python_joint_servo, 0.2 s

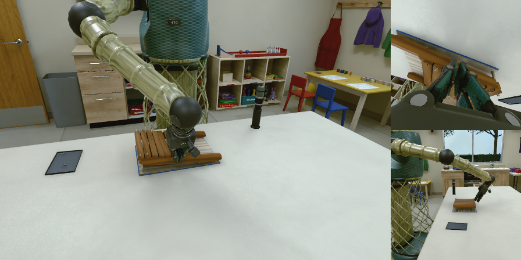R joints 80 11 68 60 112 89 -150, 768 2 76, -49 -11 -86, 27 -96 -4, 6. Torso joints 798. Base. Camera 1463 4 517, -89 8 -45, 8 100 2
arm.servo_j([1.398, 0.185, 1.179, 1.046, 1.950, 1.552, -2.621])
arm.gripper.move(0.006)
torso.move(0.798)
base.move(0.000, 0.000, 0.000)

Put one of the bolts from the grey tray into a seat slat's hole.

arm.servo_j([1.397, 0.186, 1.179, 1.046, 1.950, 1.551, -2.622])
arm.gripper.move(0.000)
